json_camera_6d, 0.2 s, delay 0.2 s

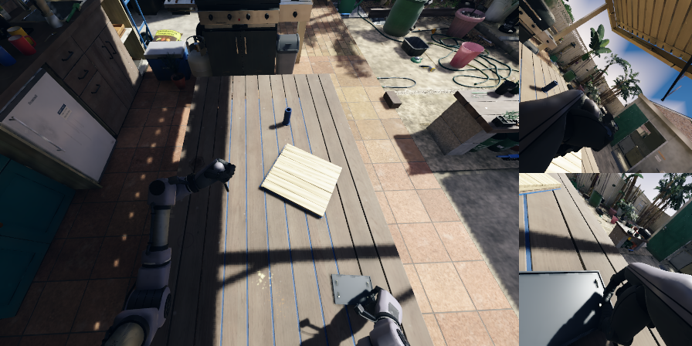R 405 463 680, 0 49 87, 75 -57 33, 0, tips 16 42 107, 21 53 108, 5 45 63, -12 43 56, -28 40 51. L -72 7 594, 93 24 -27, -34 85 -40, 0, tips 35 -63 103, 21 -37 69, 5 -36 68, -11 -32 63, -26 -33 57. Base. Head 0 60. Camera 1584, 0 -50 -87
{"right": {"position": [0.405, 0.463, 0.680], "rotation": [-0.656, -0.657, 0.373, 0.755, -0.569, 0.326], "gripper": 0.000, "thumb": [0.016, 0.042, 0.107], "index": [0.021, 0.053, 0.108], "middle": [0.005, 0.045, 0.063], "ring": [-0.012, 0.043, 0.056], "little": [-0.028, 0.040, 0.051]}, "left": {"position": [-0.072, 0.007, 0.594], "rotation": [-0.134, -0.467, -0.874, -0.339, 0.851, -0.402], "gripper": 0.000, "thumb": [0.035, -0.063, 0.103], "index": [0.021, -0.037, 0.069], "middle": [0.005, -0.036, 0.068], "ring": [-0.011, -0.032, 0.063], "little": [-0.026, -0.033, 0.057]}, "base": [0.000, 0.000, 0.000], "head": [-0.002, 1.048]}

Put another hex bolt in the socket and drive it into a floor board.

{"right": {"position": [0.405, 0.455, 0.669], "rotation": [-0.656, -0.656, 0.373, 0.755, -0.569, 0.326], "gripper": 0.000, "thumb": [0.017, 0.044, 0.107], "index": [0.021, 0.050, 0.107], "middle": [0.005, 0.045, 0.065], "ring": [-0.012, 0.042, 0.057], "little": [-0.028, 0.040, 0.052]}, "left": {"position": [-0.072, 0.007, 0.594], "rotation": [-0.129, -0.465, -0.876, -0.339, 0.851, -0.402], "gripper": 0.000, "thumb": [0.034, -0.065, 0.102], "index": [0.019, -0.044, 0.056], "middle": [0.008, -0.043, 0.058], "ring": [-0.009, -0.044, 0.054], "little": [-0.025, -0.042, 0.048]}, "base": [0.000, 0.000, 0.000], "head": [-0.002, 1.048]}
